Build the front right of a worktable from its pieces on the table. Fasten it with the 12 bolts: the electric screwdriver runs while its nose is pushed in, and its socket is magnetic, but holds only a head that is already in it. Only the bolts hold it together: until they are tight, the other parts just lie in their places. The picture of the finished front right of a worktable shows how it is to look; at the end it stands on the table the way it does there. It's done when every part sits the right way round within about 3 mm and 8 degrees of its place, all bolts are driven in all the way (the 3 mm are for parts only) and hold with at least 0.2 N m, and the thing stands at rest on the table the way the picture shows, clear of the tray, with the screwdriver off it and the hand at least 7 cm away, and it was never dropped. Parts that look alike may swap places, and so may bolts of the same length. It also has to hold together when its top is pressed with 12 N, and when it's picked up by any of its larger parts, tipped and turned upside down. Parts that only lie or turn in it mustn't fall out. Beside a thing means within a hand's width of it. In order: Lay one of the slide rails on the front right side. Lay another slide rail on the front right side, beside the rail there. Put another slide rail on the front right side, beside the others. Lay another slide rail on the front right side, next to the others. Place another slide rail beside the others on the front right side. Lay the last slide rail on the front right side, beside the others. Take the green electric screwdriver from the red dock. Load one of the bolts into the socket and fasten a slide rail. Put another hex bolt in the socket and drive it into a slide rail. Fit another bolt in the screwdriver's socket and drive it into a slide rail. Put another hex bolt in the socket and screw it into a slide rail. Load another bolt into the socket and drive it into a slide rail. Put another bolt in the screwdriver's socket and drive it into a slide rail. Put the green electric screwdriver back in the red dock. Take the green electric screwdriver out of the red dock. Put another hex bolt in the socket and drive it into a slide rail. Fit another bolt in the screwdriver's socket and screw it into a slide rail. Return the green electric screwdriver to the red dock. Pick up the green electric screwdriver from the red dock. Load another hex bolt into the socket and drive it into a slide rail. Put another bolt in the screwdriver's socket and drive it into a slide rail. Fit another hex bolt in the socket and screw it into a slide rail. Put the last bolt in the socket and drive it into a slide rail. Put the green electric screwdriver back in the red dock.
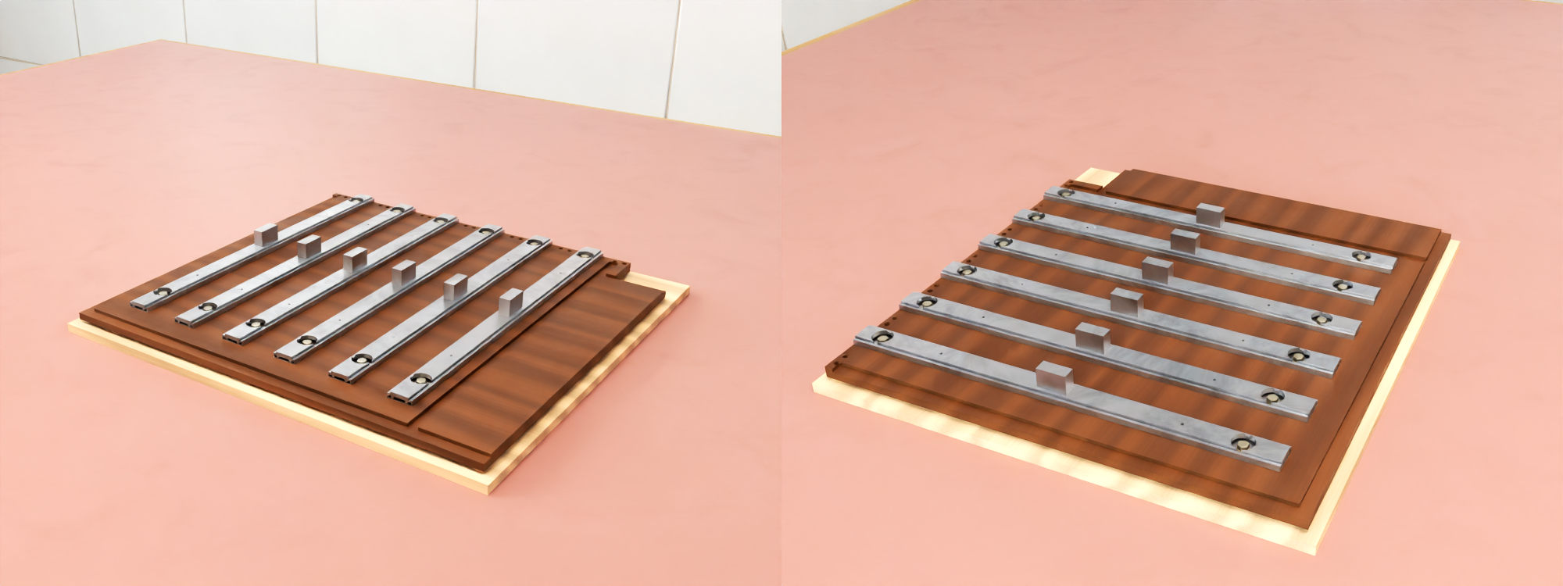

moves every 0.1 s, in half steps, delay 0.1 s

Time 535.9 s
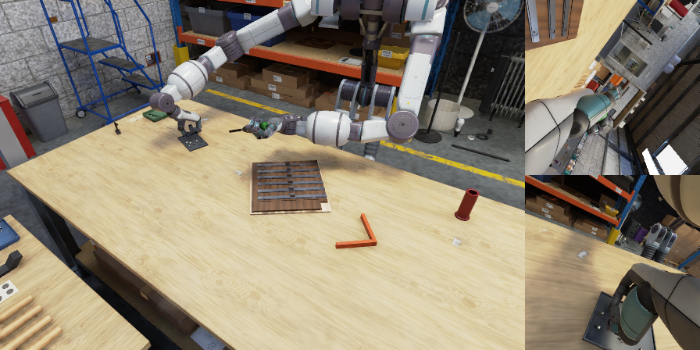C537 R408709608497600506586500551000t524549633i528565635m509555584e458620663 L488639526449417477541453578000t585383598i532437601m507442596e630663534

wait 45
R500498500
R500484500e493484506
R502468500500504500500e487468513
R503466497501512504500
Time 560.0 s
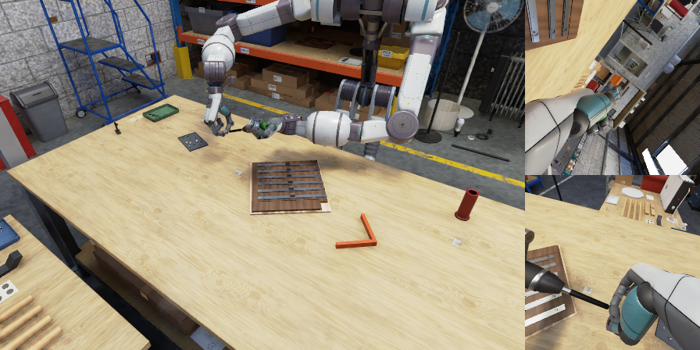C537 R459678559545589508435538435000t524549633i528565635m509555584e457606687 L488639526449417477541453578000t585383598i532437601m507442596e630663534

R500498500502498498500
R500498500503498497500
R500500498503498497500
R500500498503498497500
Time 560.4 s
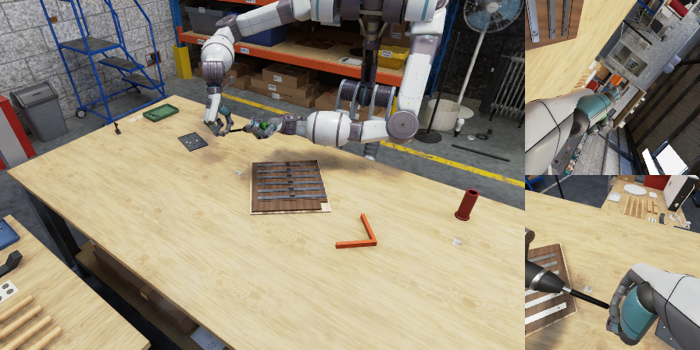C537 R459678559546588510436541435000t524549633i528565635m509555584e457607686 L488639526449417477541453578000t585383598i532437601m507442596e630663534

hold
hold
hold
hold
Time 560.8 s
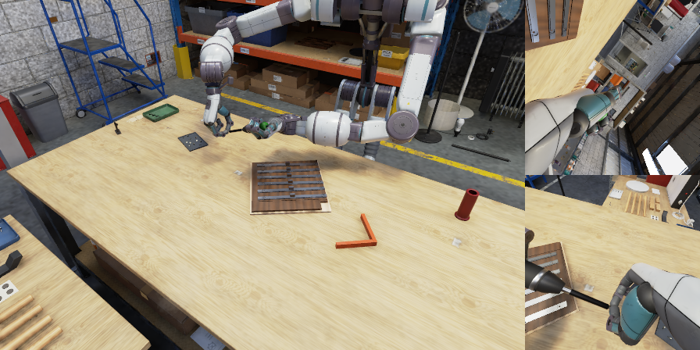C537 R459678559548587512438543435000t524549633i528565635m509555584e457608685 L488639526449417477541453578000t585383598i532437601m507442596e630663534

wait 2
R500500500498500500500
R498502502497502503500e498486509
R497502505495504505500
R493502508
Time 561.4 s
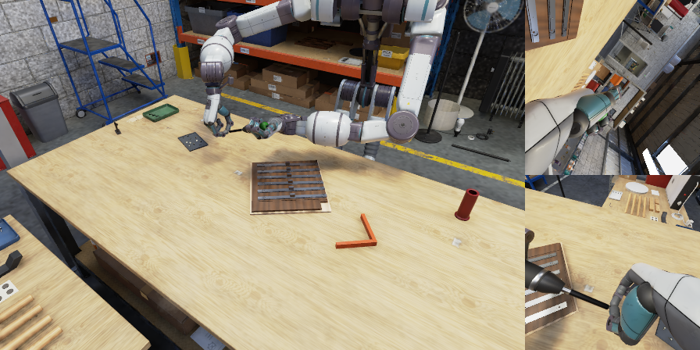C537 R459678559547588510437542434000t524549633i528565635m509555584e457607686 L488639526449417477541453578000t585383598i532437601m507442596e630663534

R493504508
hold
hold
hold
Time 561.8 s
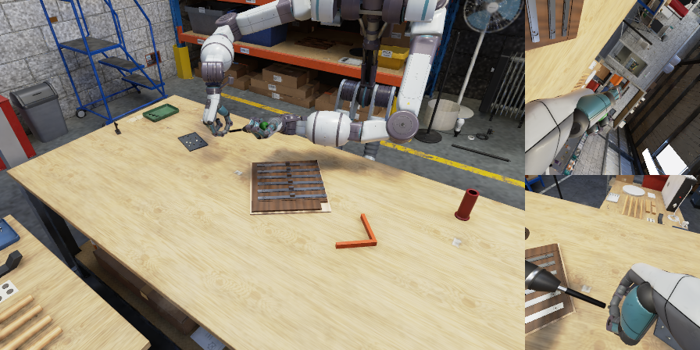C537 R457679560546589509435540435000t524549633i528565635m509555584e457605687 L488639526449417477541453578000t585383598i532437601m507442596e630663534

hold
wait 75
R500498500498500502500
R502498500495502505500
R506496499493504506500
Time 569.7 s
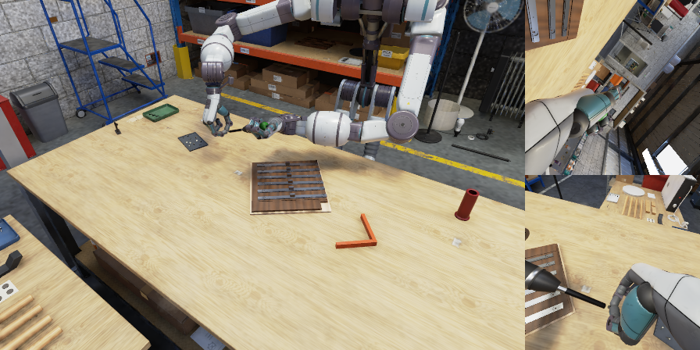C537 R457679560545589508435539434000t524549633i528565635m509555584e457604688 L488639526449417477541453578000t585383598i532437601m507442596e630663534

R508496500491506506500
R508496498491504506500
R504498499
R504498499
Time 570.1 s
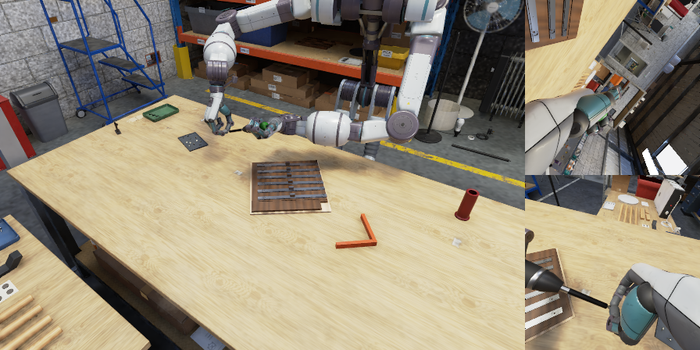C537 R458678559541591502431532435000t524549633i528565635m509555584e457602691 L488639526449417477541453578000t585383598i532437601m507442596e630663534

R502500500502500500500
R500500498502500498500
R500500498503498497500
R500498500503498497500
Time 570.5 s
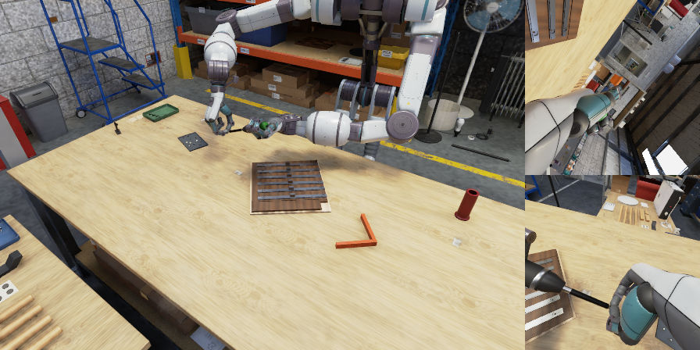C537 R459678559541591502432532435000t524549633i528565635m509555584e457602690 L488639526449417477541453578000t585383598i532437601m507442596e630663534

R502498500503498497500
hold
R502500500502498498500
R502500500503498497500
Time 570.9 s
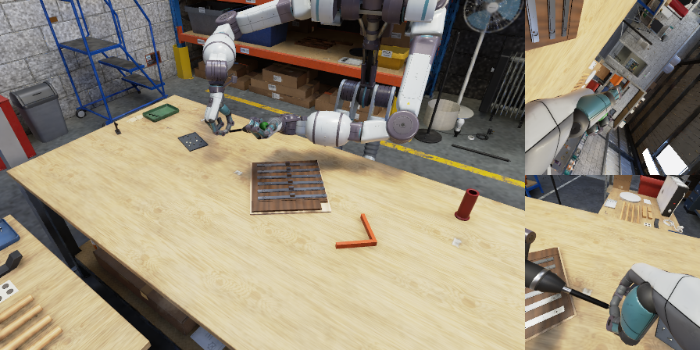C537 R459678559543590504433535434000t524549633i528565635m509555584e457603689 L488639526449417477541453578000t585383598i532437601m507442596e630663534

R500500500503498497500
R500500498503498497500
hold
R502498500502498498500
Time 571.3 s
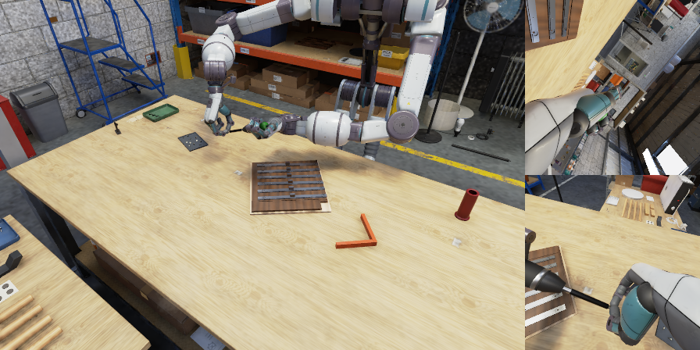C537 R459678559545589507435538434000t524549633i528565635m509555584e457605688 L488639526449417477541453578000t585383598i532437601m507442596e630663534

R502498500502500500500
R500498500
R500498500500500500500
hold
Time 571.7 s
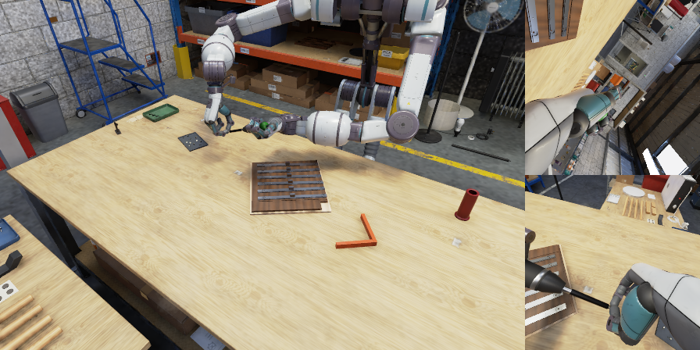C537 R459678559545589508435539435000t524549633i528565635m509555584e457605687 L488639526449417477541453578000t585383598i532437601m507442596e630663534

hold
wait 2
R500502502498502502500
R499504504495502505500
R495504507495502503500
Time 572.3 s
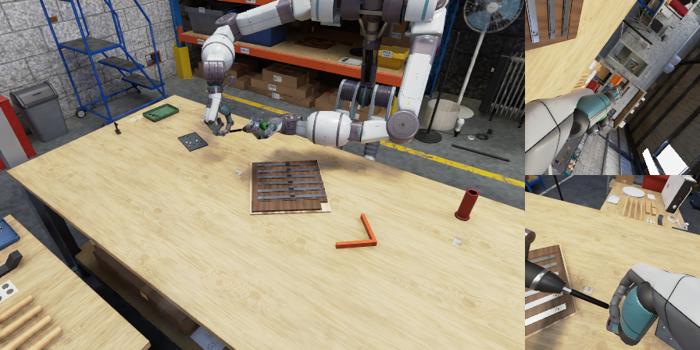C537 R459678559545589508435539435000t524549633i528565635m509555584e457605687 L488639526449417477541453578000t585383598i532437601m507442596e630663534

R492504508
hold
hold
R500500500
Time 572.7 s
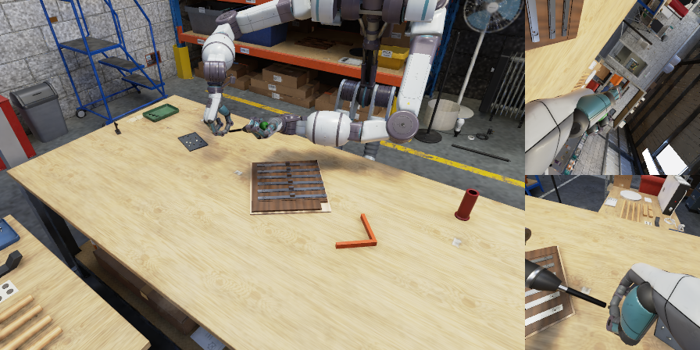C537 R458679560544590505434536434000t524549633i528565635m509555584e457603689 L488639526449417477541453578000t585383598i532437601m507442596e630663534

hold
hold
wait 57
R502498498498502502500
R505496495495504505500
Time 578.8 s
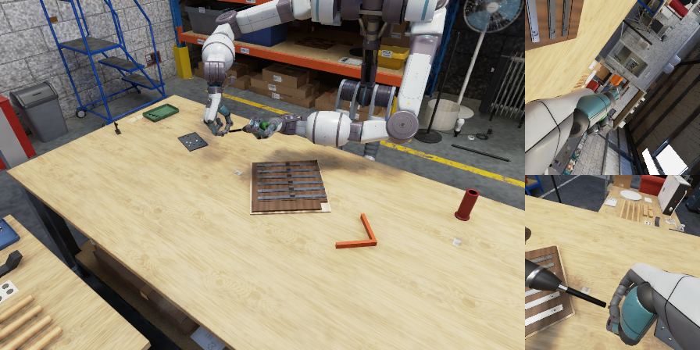C537 R458679560544590505434536434000t524549633i528565635m509555584e457603689 L488639526449417477541453578000t585383598i532437601m507442596e630663534

R505496495495504505500
R503496497495502503500
R504498499
R502500500502500500500
